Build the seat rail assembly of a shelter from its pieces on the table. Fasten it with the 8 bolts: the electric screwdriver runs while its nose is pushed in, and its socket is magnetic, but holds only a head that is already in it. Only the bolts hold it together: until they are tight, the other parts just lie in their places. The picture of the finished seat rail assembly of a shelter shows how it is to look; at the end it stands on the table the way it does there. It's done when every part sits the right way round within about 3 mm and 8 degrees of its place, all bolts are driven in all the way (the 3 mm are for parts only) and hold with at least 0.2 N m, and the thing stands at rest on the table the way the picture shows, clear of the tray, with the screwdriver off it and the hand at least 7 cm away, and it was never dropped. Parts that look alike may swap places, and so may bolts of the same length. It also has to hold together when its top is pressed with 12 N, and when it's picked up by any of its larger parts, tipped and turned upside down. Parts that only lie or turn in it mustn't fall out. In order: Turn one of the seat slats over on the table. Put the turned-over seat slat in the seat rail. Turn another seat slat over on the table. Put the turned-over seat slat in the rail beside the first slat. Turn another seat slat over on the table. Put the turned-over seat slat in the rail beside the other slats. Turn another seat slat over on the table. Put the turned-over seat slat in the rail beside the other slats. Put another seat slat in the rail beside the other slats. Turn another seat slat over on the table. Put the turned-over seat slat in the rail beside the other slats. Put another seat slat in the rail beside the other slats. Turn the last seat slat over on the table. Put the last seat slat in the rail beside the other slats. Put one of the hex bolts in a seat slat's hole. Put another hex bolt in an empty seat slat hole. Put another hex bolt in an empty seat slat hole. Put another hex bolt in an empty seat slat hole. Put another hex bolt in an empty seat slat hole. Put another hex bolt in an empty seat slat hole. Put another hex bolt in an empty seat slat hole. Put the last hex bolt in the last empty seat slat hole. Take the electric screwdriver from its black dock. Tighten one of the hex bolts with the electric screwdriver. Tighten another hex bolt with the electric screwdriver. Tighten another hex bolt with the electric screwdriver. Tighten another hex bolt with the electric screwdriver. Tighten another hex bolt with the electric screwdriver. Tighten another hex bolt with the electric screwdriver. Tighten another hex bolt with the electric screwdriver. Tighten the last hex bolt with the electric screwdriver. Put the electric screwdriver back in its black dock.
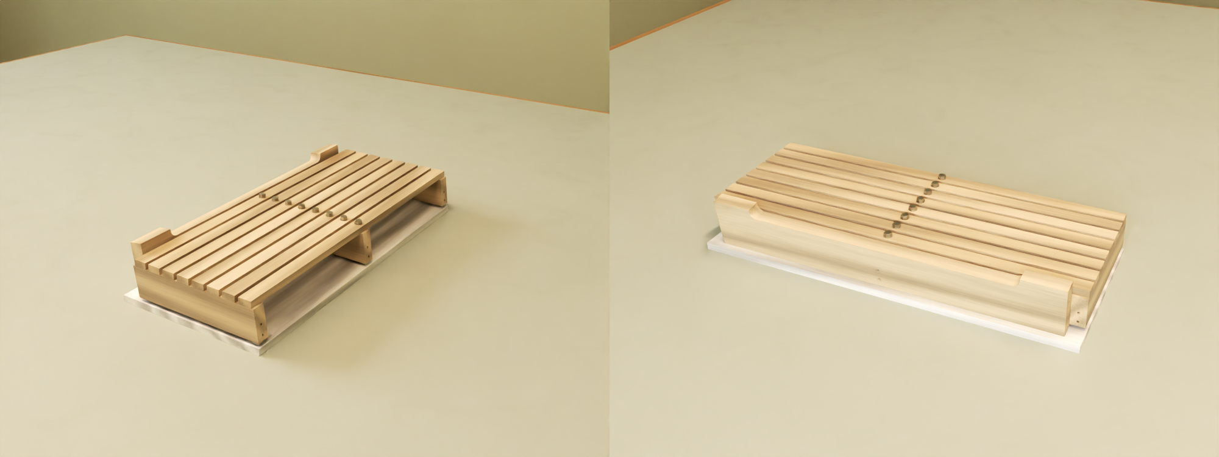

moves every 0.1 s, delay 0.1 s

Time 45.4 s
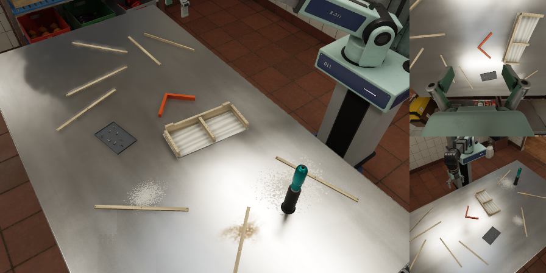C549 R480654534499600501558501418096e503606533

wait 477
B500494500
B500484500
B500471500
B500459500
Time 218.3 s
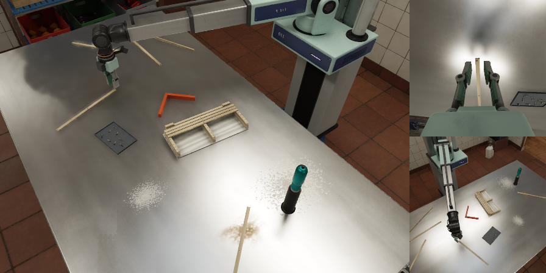C549 R405737533499600501580501439028e430678539

R500510499500500500496
R499513499
R499512499500500500494
R499511499
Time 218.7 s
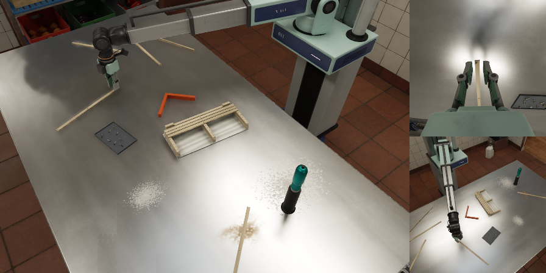C549 R405740533499600501580501439023e430681539

R500511500
R500510500
R500509500
R500506500
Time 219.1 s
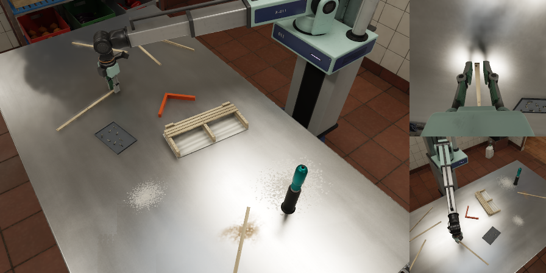C549 R405744533499600501580501439023e430685539

R500504501
R500502501500500500487
hold
hold
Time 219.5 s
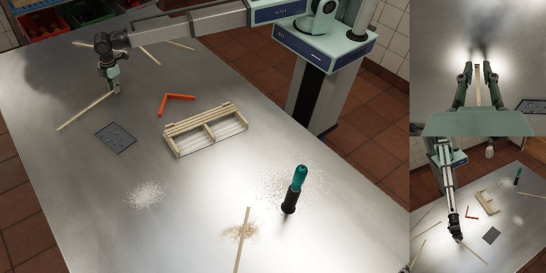C549 R405745533499600500580501439023e430685539

R499502501
hold
hold
R499502501500500500497
hold
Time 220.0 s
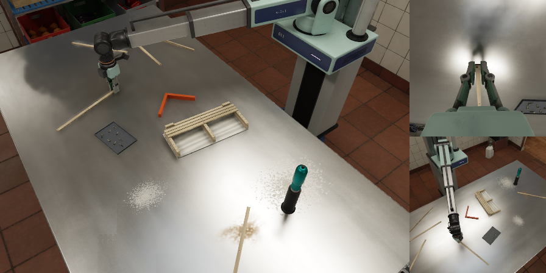C549 R405745533499600500580501439011e429685539

hold
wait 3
R499499501501500500500
R499488501503500498500
R499473501507500495500
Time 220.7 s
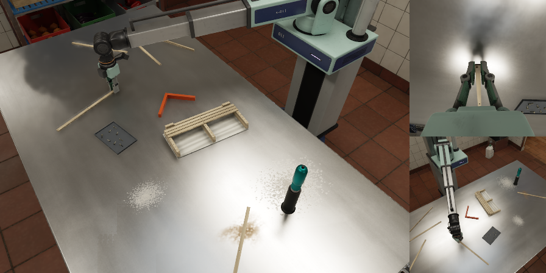C549 R405745533500600501580501439011e429685539

R499456499511498492500
R498445499514495490500
R495437500517490489500
R493432502520485488500
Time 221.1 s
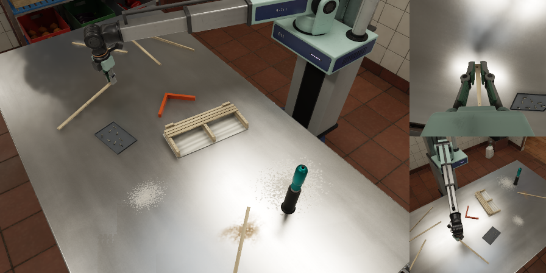C549 R404730533508599513582501442011e425675534

R492433502522478488500
R492436501523473489500
R492442501523469491500
R492446502523467493500
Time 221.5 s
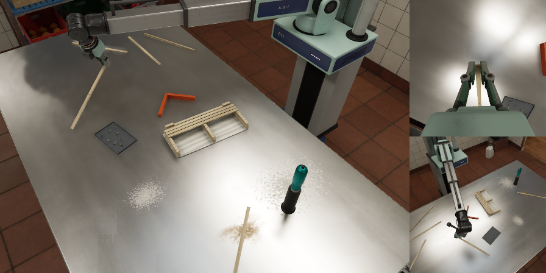C549 R402708534513590541594502465011e418659521

R491451502523466496500
R491455502523466498500
R490460503523466501500
R489462504522466503500
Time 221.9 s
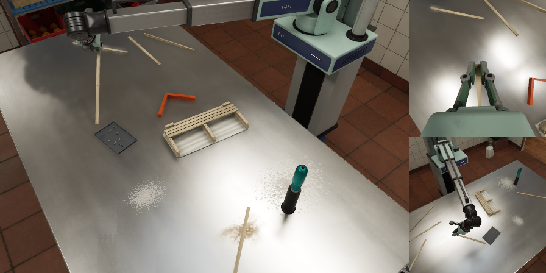C549 R399690535493574567600501510011e425649506

R488463505522466506500
R486464507522466508500
R485465507523468511500
R483467508524470513500
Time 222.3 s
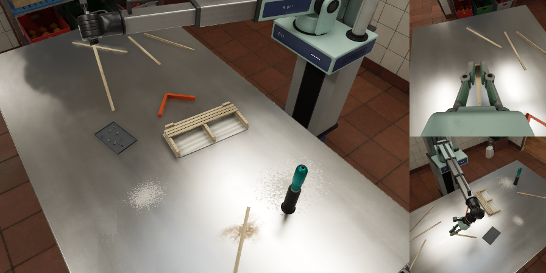C549 R394677537459553575588501547011e439649505

R480471509526476517500
R476477511528482521500
R473487511528489523500
R472498510527494524500
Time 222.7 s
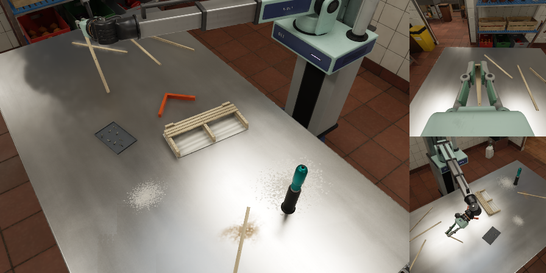C549 R388669540436523574576500566011e446655507

R473507509525497523500
R477513507522499521500
R486515502516500515500
R497515496509500509500
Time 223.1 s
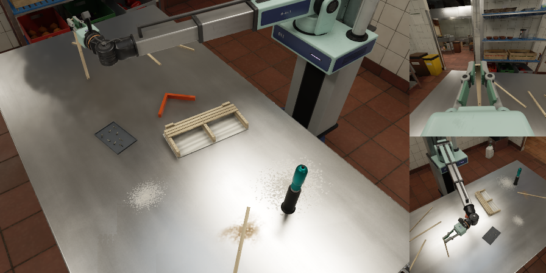C549 R379672543433482572573499568011e440679511

R507513489502500502500
R514512483496500497500
R519512481493500494500
R521512479491500492500
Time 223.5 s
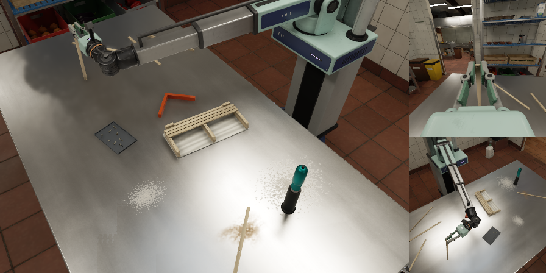C549 R383675538433482572573500568011e443683507

R523513476488500489506
R524515473486500486500
R528519466481500482500
R532524462476500478500
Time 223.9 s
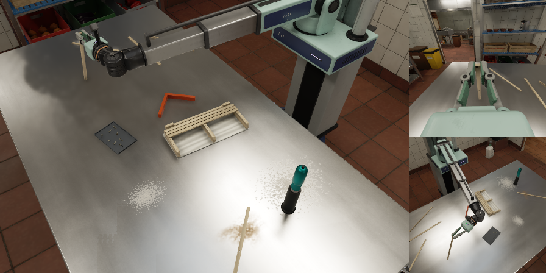C549 R391679529432503573573499568011e451676499

R534530460472500475500
R533534462470500473500
R531538465469500472500
R528540469469500472500
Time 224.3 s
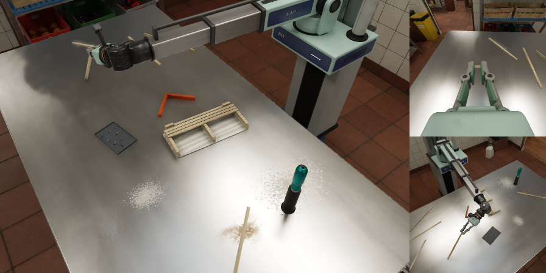C549 R401688517438540567573500568011e457666492

R526543473469500472500
R524545476469500472500
R523548478469500472500
R520553479469500472500
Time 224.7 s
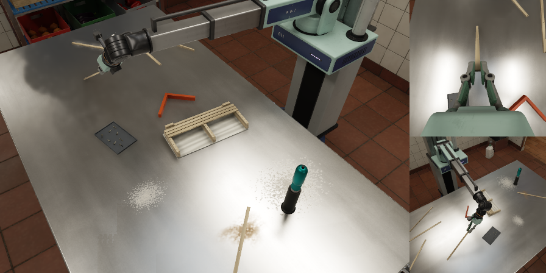C549 R410703508457578546574501568011e457659493

R518558481470500473500
R516562483473500475500
R513562486477500479500
R509561489481500483500
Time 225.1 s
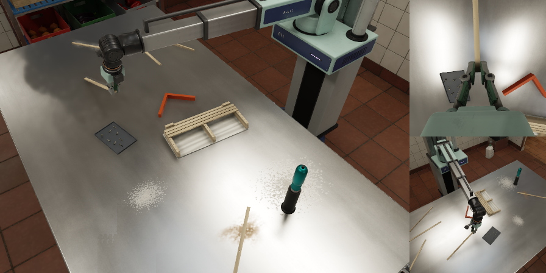C549 R417725501487598514574500568012e447669504

R506553493487500488500
R503545496491500492500
R502533498
R501524499497500498500
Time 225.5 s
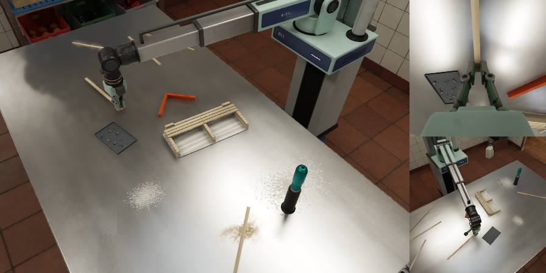C549 R419740499498600502573500568012e442680508

R501514500
hold
hold
hold
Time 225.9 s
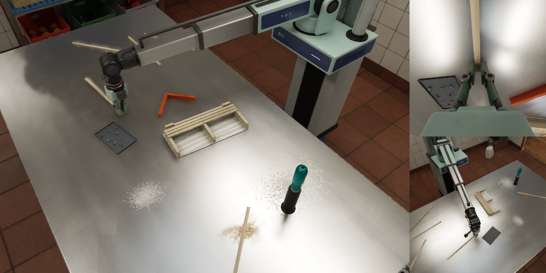C549 R419745499499600500573501568011e442685509

hold
hold
R500500500500500500514
R500500500500500500513
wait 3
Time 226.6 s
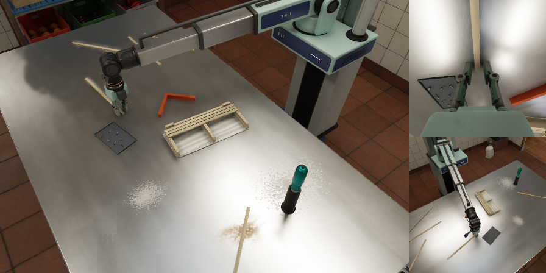C549 R419745499499600500573501568024e442685509

R497495502
R493489506
R484487516
R475491528500500500505
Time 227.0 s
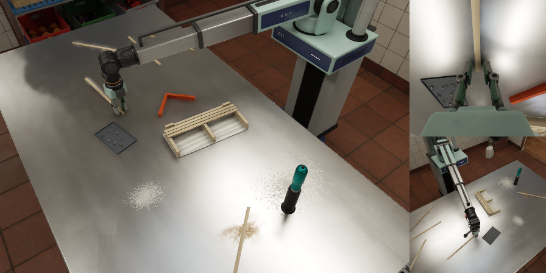C549 R417742501499600500573501568024e440683511

R467497536
R464499539
R465500536500500500496
R469500531
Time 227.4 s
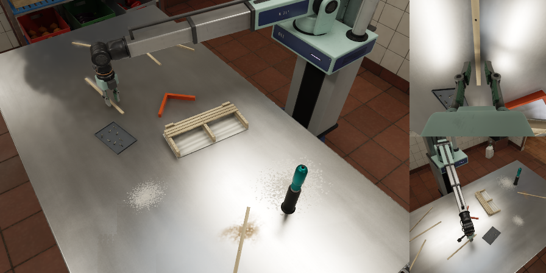C549 R406741513499600500573501568029e429682521

R476501524
R484501517
R491500511
hold
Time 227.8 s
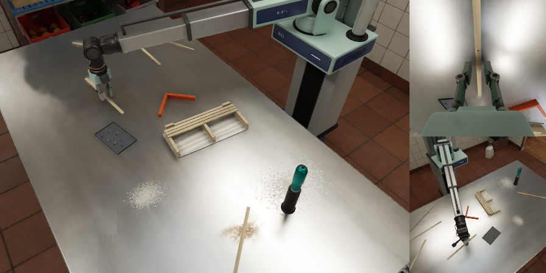C549 R399741520499600500573501568026e423682527

hold
hold
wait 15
R500500500500500500503
R501502500500500500503
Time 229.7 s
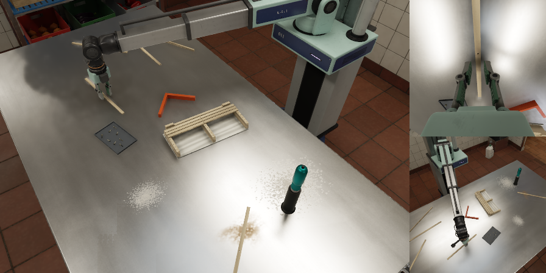C549 R399741521499600500573501568026e422682528

R501504500500500500496
R501506500
R501507500
R501507500
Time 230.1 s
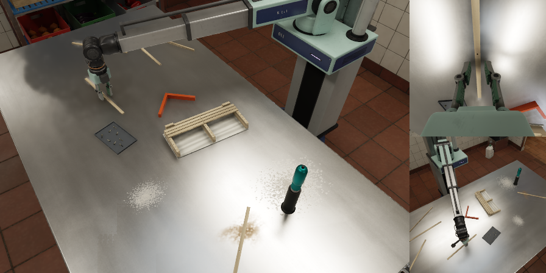C549 R399742521499600500573501568026e423683528

R501506501
R500505501
hold
R500502500
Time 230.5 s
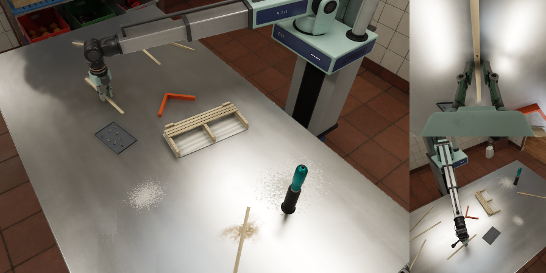C549 R399744521499600500573501568023e423685528

R500501499500500500485
hold
hold
hold
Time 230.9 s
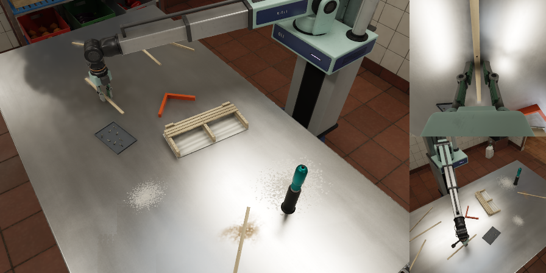C549 R399745521499600500573501568011e423685528

hold
hold
R500501500500500500496
R500501500500500500504
hold
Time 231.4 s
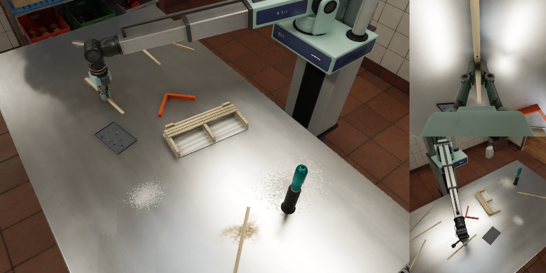C549 R399745521499600500573501568011e423685528

hold
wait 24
R500498500
R501489500
R503477498
